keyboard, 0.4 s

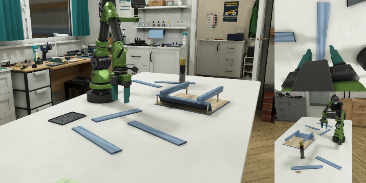R -78 348 1259, -1 100 1, -77 -1 63, 62. Camera 430, 0 24 97, 100 0 0

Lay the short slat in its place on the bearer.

> a17 f44 w1 e11
